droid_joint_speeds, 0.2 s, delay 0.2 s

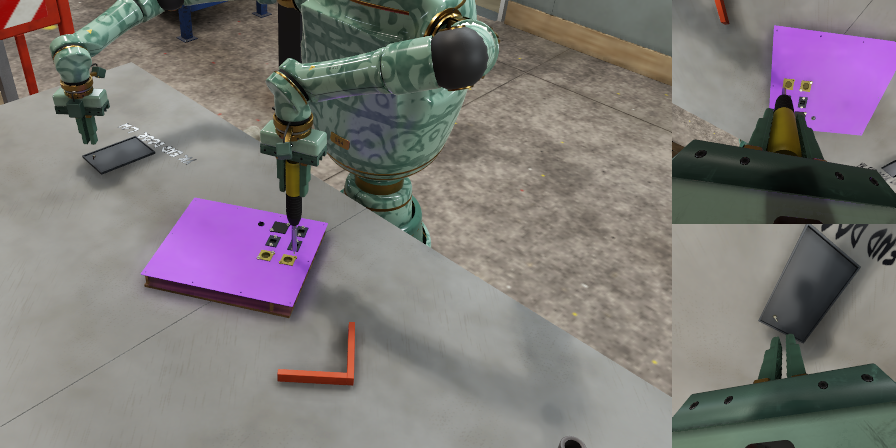R joints 78 61 -83 71 -120 89 123, 523 -470 72, 0 5 -100, -65 76 3, 8. L joints 126 33 -122 117 127 -78 121, 424 141 211, -1 0 -100, 40 -91 -1, 30. Torso joints 298. Base. Camera 1139 922 972, -57 -53 -63, -71 71 4

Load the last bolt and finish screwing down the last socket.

[-0.16, -0.13, 0.01, -0.23, 0.02, -0.18, 0.02, 0.92, 0.00, 0.00, 0.00, 0.01, 0.00, 0.00, 0.01, 0.82, 0.000, 0.000, 0.000, 0.00]
